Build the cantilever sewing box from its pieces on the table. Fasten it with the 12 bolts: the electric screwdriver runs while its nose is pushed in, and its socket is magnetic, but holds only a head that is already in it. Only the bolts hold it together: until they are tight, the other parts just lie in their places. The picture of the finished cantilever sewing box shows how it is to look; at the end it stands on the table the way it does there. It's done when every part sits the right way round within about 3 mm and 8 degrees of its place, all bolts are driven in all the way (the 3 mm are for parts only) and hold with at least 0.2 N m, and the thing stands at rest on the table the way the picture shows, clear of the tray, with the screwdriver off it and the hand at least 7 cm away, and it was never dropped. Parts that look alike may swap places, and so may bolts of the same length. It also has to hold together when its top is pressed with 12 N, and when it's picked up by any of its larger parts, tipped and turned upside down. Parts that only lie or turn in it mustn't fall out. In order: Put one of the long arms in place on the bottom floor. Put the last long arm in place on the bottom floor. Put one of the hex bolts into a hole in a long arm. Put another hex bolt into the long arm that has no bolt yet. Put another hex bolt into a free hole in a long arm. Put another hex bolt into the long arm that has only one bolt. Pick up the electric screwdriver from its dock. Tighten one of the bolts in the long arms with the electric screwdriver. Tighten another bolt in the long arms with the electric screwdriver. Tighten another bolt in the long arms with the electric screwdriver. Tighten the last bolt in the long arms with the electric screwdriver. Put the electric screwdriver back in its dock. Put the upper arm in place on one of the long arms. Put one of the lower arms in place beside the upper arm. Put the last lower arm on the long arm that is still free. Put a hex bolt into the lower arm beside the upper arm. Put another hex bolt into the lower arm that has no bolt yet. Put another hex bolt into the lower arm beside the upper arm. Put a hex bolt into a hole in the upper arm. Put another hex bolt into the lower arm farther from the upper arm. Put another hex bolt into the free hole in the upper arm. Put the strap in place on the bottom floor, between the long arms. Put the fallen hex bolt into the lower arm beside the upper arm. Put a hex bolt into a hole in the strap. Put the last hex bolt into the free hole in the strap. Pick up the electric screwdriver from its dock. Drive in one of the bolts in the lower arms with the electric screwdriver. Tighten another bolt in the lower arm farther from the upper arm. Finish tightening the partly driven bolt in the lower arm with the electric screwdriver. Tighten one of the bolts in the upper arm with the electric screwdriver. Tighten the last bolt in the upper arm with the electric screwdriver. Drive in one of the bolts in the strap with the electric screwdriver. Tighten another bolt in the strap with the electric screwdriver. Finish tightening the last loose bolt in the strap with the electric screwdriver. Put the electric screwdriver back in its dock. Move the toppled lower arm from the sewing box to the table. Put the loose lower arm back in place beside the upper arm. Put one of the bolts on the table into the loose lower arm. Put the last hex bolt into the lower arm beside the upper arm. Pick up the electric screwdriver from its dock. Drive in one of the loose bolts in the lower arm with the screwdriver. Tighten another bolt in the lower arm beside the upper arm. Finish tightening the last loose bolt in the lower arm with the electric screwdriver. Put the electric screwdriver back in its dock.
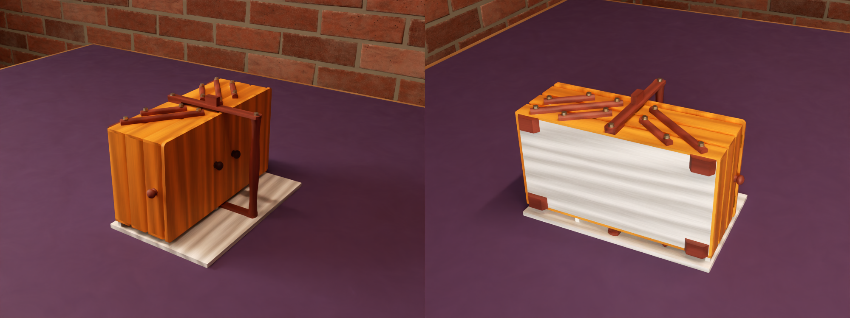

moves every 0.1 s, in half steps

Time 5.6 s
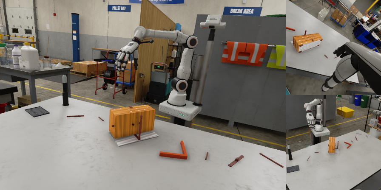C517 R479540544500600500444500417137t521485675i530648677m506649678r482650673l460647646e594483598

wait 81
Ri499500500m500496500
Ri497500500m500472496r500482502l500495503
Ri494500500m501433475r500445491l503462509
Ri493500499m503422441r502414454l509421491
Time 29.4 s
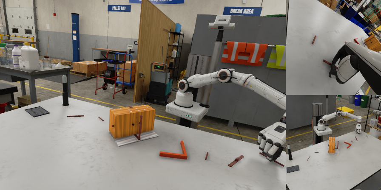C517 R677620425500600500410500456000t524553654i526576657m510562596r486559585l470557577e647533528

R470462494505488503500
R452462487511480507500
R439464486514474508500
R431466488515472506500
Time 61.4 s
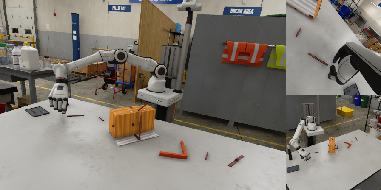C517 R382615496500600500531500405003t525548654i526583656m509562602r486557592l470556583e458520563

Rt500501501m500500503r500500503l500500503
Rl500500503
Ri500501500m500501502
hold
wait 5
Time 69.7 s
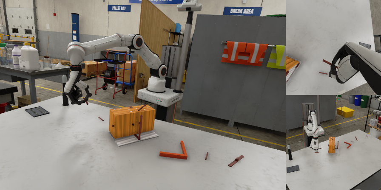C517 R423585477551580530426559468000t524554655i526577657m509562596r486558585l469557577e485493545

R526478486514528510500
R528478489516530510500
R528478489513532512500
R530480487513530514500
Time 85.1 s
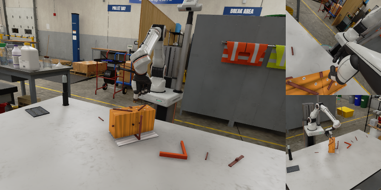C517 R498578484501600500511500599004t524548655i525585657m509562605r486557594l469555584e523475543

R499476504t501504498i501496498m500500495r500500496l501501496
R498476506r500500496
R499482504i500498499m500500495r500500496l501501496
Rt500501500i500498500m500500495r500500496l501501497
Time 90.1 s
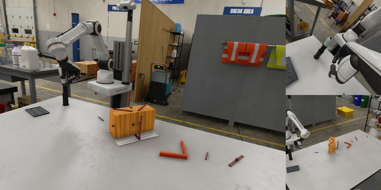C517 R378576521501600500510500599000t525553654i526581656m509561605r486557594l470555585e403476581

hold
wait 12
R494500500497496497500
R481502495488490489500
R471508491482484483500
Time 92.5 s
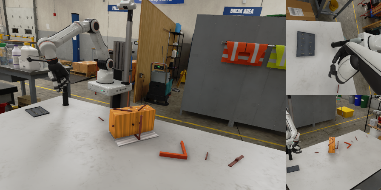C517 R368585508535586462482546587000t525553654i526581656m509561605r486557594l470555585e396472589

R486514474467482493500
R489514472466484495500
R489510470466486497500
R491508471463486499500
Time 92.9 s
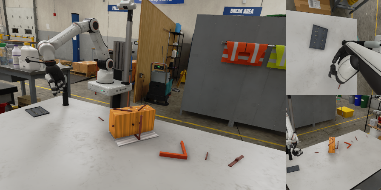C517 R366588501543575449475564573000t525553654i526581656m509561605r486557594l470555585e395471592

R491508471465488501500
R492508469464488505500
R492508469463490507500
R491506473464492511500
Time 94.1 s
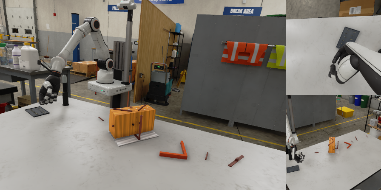C517 R359594482537547420441579519000t525553654i526581656m509561605r486557594l470555585e396469595

hold
R501500502
hold
R500498500499500502500
R501498498497500503500
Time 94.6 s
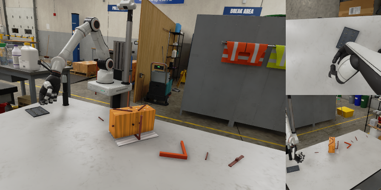C517 R359595482536547420441578519000t525553654i526581656m509561605r486557594l470555585e396469595

R499500496497500505500
R498502493496500509500
R495502488495500513500
R492504490495502517500
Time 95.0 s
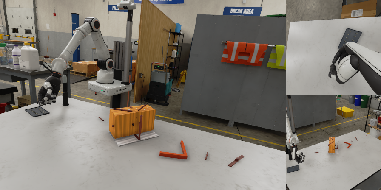C517 R359595480533547418435575516000t525553654i526581656m509561605r486557594l470555585e396469594

R489508493499504520500
R490512499500506523500
R488514505504506524500
R488518513507506522500
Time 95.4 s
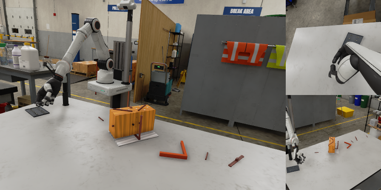C517 R356598479523552418424563519000t525553654i526581656m509561605r486557594l470555585e398470591

R487520519511506521500
R490520522511506519500
R492520525512506516500
R494516521511506513500
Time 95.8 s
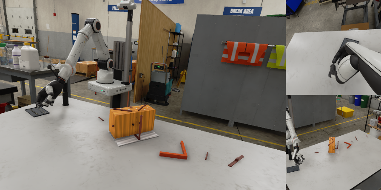C517 R352603484512562422417549527000t525553654i526581656m509561605r486557594l470555585e399471589

R498510516508504508500
R499506510505502503500
R498500506
hold
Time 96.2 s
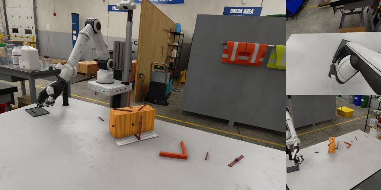C517 R352605486508566425416545530000t525553654i526581656m509561605r486557594l470555585e400471588

hold
hold
hold
R499500504501500502500
R493502511506502510500
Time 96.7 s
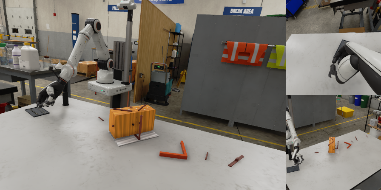C517 R351606487507566426415543531000t525553654i526581656m509561605r486557594l470555585e400471588

R489506518512506516500
R483510525520508518500
R480510530524510519500
R481510532529510516500
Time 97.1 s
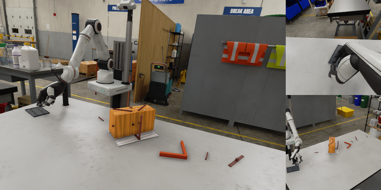C517 R347608492495576435413528540000t525553654i526581656m509561605r486557594l470555585e402473585

R483508535529510514500
R484508539530510510500
R486506540531510508500
R486504540532512504500
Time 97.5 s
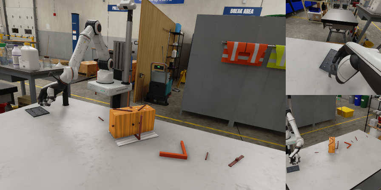C517 R343610502484589457415509552000t525553654i526581656m509561605r486557594l470555585e403475582

R488504540533512500500
R489502541532510498500
R492502537530510495500
R494506531524508494500
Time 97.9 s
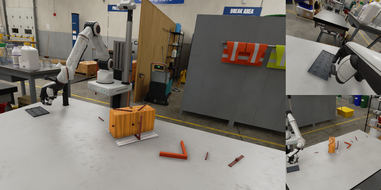C517 R341611510483596477419499559000t525553654i526581656m509561605r486557594l470555585e402478578

R496508522517506496500
R496504514
R498500506502500499500
hold
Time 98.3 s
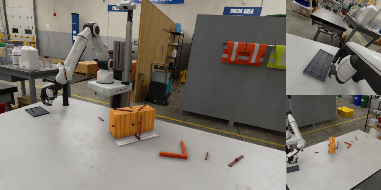C517 R341613514485598485420496560000t525553654i526581656m509561605r486557594l470555585e401479577

hold
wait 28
R495502505498502499500
R481508510496506499500
R470516513496510499500
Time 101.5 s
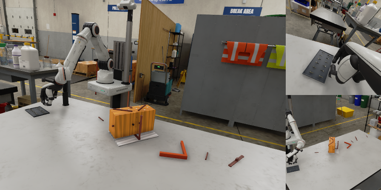C517 R340614514485598485421497561000t525553654i526581656m509561605r486557594l470555585e399480577

R465520516494512498500
R464520518494510498500
R469514515494508498500
R479508511496506501500
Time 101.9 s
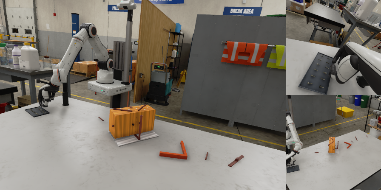C517 R332618517485597482427501568000t525553654i526581656m509561605r486557594l470555585e395482576

hold
hold
R501498502500500500500
hold
hold
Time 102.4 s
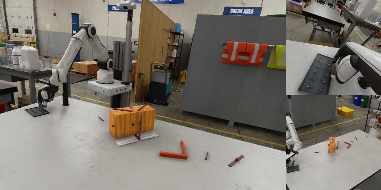C517 R331619518484597481427501569000t525553654i526581656m509561605r486557594l470555585e394482576

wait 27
R498498499
R494500492505502505500
R489502485510504509500
R490508483510502509500
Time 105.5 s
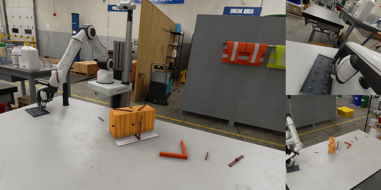C517 R329619516481597485428496570000t525553654i526581656m509561605r486557594l470555585e394485572

R490514489506502508500
R495514495503502505500
R498508499
R501504502t499500501
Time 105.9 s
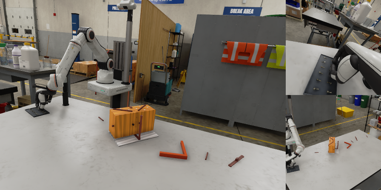C517 R328622514477597489429491570000t525553654i526581656m509561605r486557594l470555585e393489569

hold
Rt499499501
hold
hold
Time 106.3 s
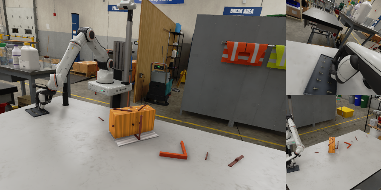C517 R328622514478597488429492570000t525553654i526581656m509561605r486557594l470555585e393489569

hold
R501498504
R503494505t498498500
R503490505
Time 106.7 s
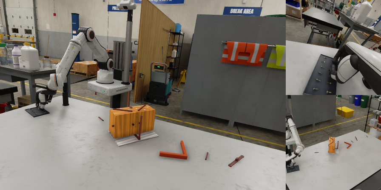C517 R328621515478597489429492570000t524553655i526581656m509561605r486557594l470555585e394489569

R503486505t499499500
R502488507t501501500
R504490507
hold
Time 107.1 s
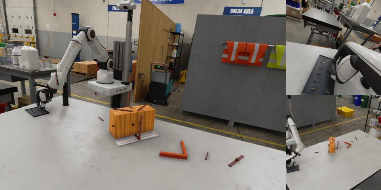C517 R329619515477597489429492570000t524552655i526581656m509561605r486557594l470555585e394487570

hold
hold
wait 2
R501496504
R509494513
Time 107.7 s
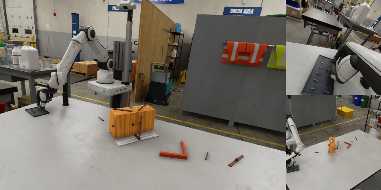C517 R329619516477597489429491570000t524553655i526581656m509561605r486557594l470555585e395487570

R517492521
R521492524
R515494520
R509496513
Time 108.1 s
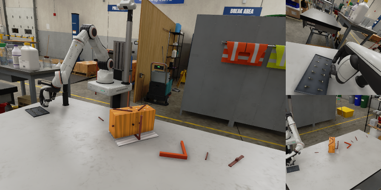C517 R333617520477597488429492570000t524553655i526581656m509561605r486557594l470555585e397483573

hold
hold
hold
hold
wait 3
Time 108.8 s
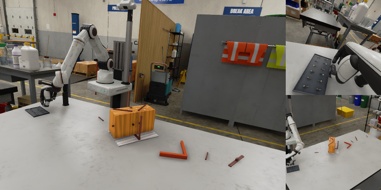C517 R333617520477597489429491570000t524553655i526581656m509561605r486557594l470555585e397483573

hold
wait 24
R493504494493500494500
R487510488487500486500
R487506493488500489500
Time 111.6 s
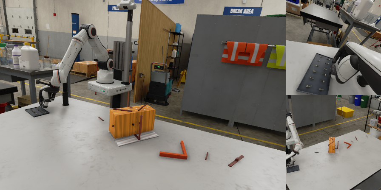C517 R331619518483597484429500571000t524553655i526581656m509561605r486557594l470555585e395483574

R496500499493500494500
hold
R499498502
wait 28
R498498499499498502500t500502500i500498500
